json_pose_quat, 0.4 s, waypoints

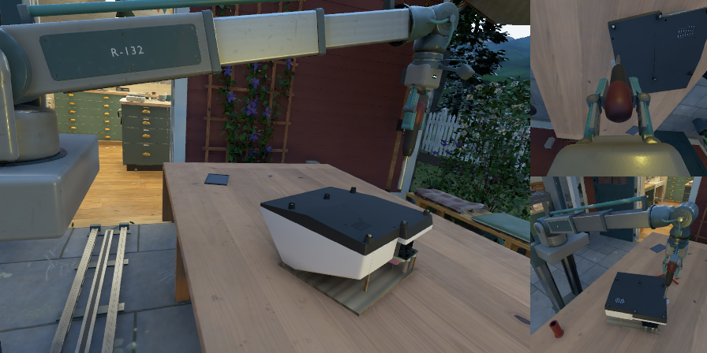R 866 19 1121, 0 -2 -100, -96 -27 0, 33. Base. Camera 261 -583 1163, 35 90 -26, 94 -33 10
{"arm": {"position": [0.866, 0.019, 1.121], "rotation": [0.006, 0.797, -0.604, 0.005], "gripper": 0.033}, "base": [0.000, 0.000, 0.000]}

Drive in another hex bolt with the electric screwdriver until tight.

{"arm": {"position": [0.893, -0.041, 1.119], "rotation": [0.001, 0.797, -0.604, -0.001], "gripper": 0.015}}
